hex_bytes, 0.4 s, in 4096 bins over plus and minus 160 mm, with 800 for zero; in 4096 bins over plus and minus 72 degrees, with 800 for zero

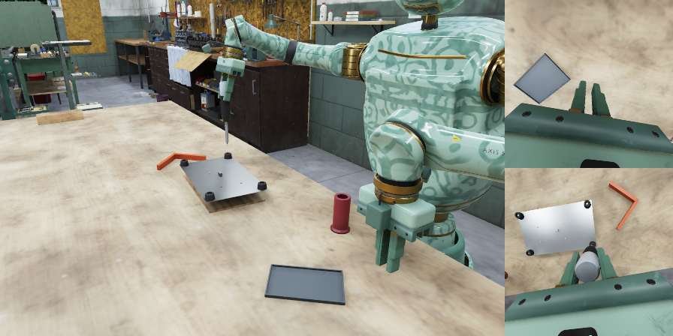R -96 236 1220, -23 96 -13, -48 0 88, 31. L 217 379 521, 1 100 0, 48 -1 -87, 12. Base. Camera 1251, -1 37 93, 100 2 0

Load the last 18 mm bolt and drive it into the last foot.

7D8814875800800800FEE800800800800800800E33800800800
